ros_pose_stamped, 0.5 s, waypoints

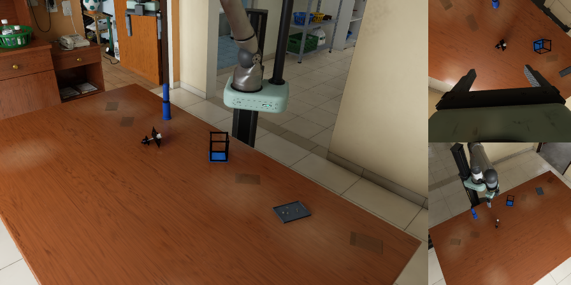R 419 -382 490, 0 0 -100, 0 100 0, 110. Base. Camera 1696 117 848, -84 -14 -53, -19 98 4
pose: {position: {x: 0.4195, y: -0.3818, z: 0.4903}, orientation: {x: 0.000, y: 1.000, z: 0.000, w: 0.001}}
gripper: {position: 0.1100}
base: {forward: 0.0000, left: 0.0000, turn_left: 0.000}

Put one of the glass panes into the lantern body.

pose: {position: {x: 0.4195, y: -0.3817, z: 0.4901}, orientation: {x: 0.000, y: 1.000, z: -0.001, w: 0.001}}
base: {forward: 0.0000, left: 0.0000, turn_left: -0.295}
